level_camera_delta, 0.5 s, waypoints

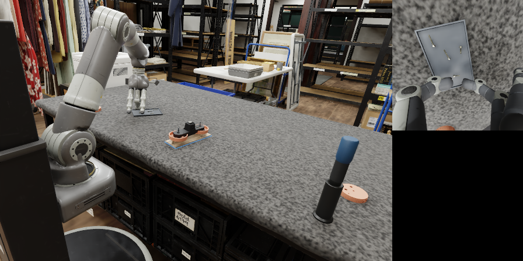R -268 400 1166, 1 99 -14, 9 -14 -99, 17, tips 0 -21 158, 30 122 159, 0 19 160, -30 121 160. Base. Camera 427, 3 40 92, 100 -7 0

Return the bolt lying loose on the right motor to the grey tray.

R500492500500500500501t500500501i500503498m500500500r500503497
